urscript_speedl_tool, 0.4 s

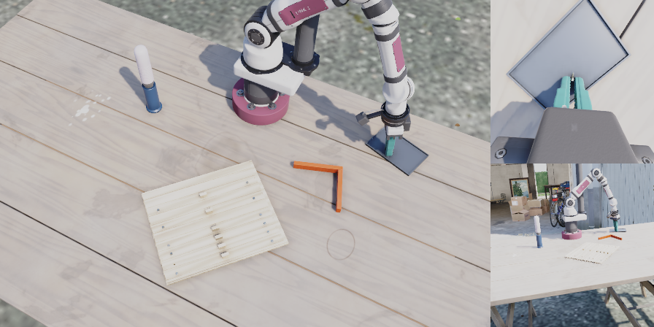R 399 1074 764, 15 99 -1, -5 0 -100, 6. Camera 1091, 0 83 56, 100 0 0

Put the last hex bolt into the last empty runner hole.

speedl(in_tool([0.005, 0.006, -0.040, 0.00, 0.01, 0.06]), a=5)
rq_move(254)
